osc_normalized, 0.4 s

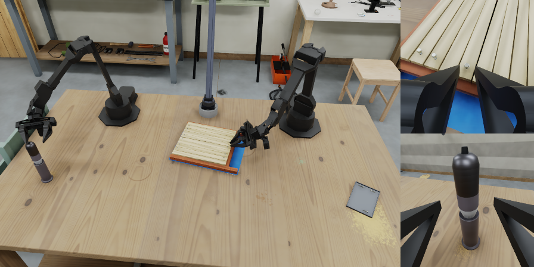R 473 -665 165, 91 33 -26, 34 -94 0, 60. L 291 133 53, 7 -76 -64, -100 -8 0, 17. Camera 1300 84 1005, -74 -7 -66, -10 100 0

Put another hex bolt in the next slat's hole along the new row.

[0.000, 0.000, 0.000, 0.000, 0.000, 0.000, -0.82, -0.006, 0.032, 0.052, 0.005, -0.011, -0.004, 0.48]
